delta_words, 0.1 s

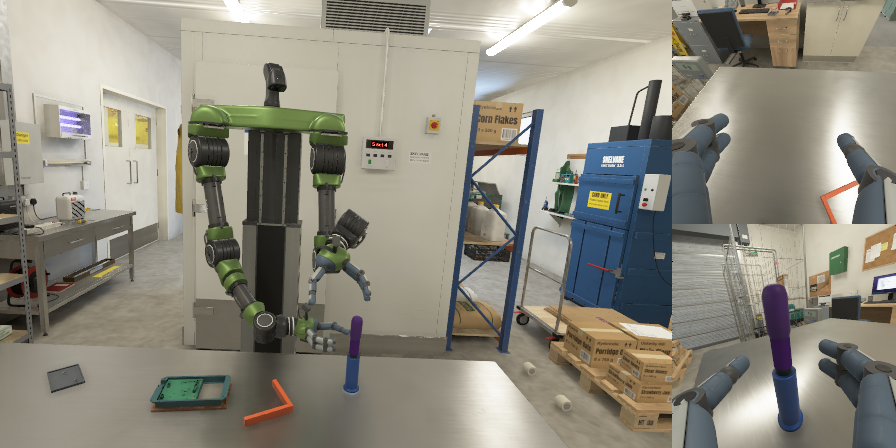R 38 522 1022, 88 0 -47, -47 3 -88, 75, tips 0 -47 145, 12 45 146, -12 46 147. L 29 320 839, 18 60 -78, -98 14 -12, 118, tips 0 68 145, 12 -67 146, -12 -67 147. Base. Camera 1433, 1 17 99, 100 -6 0

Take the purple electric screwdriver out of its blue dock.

R right 0 tipaway 0 open 1t500500500m500500500 L right 0 close 1t500500500i500501500m500501500 B500500500
